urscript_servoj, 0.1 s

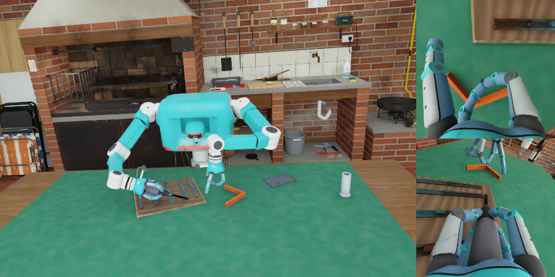R joints 53 33 -37 59 120 -76 35, 542 -105 830, -14 91 -38, 88 -6 -47, 22, tips 0 -17 123, 16 0 123, 0 19 122, -18 0 123. L joints 66 41 -56 99 -105 94 -46, 474 146 828, 3 -7 -100, -36 -93 5, 0, tips 0 5 111, 86 0 116, 0 -6 111, -87 0 116. Torso joints 365. Base. Camera 1813 335 1543, -93 -14 -33, -13 99 -7
servoj([0.9196, 0.5675, -0.6519, 1.0252, 2.0902, -1.3344, 0.6115]) # right
rq_move(210) # right
set_thumb([0.000, -0.017, 0.123]) # right
set_index([0.016, 0.000, 0.123]) # right
set_middle([0.000, 0.019, 0.122]) # right
set_ring([-0.018, 0.000, 0.123]) # right
servoj([1.1575, 0.7156, -0.9819, 1.7215, -1.8386, 1.6411, -0.7966]) # left
rq_move(255) # left
set_thumb([0.000, 0.005, 0.111]) # left
set_index([0.086, 0.000, 0.116]) # left
set_middle([0.000, -0.006, 0.111]) # left
set_ring([-0.087, 0.000, 0.116]) # left
set_torso([0.365])
set_base([0.000, 0.000, 0.0000])

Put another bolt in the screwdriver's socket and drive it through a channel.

servoj([0.9200, 0.5687, -0.6518, 1.0273, 2.0905, -1.3349, 0.6133]) # right
rq_move(240) # right
set_thumb([0.001, 0.005, 0.110]) # right
set_index([-0.015, -0.004, 0.102]) # right
set_middle([0.005, -0.009, 0.104]) # right
set_ring([0.008, -0.003, 0.106]) # right
servoj([1.2378, 0.6163, -1.0440, 1.5938, -1.8325, 1.5942, -1.2206]) # left
rq_move(254) # left
set_thumb([0.000, 0.003, 0.110]) # left
set_middle([0.000, -0.002, 0.109]) # left
set_ring([-0.086, 0.000, 0.116]) # left
set_base([0.000, 0.000, 0.0001])
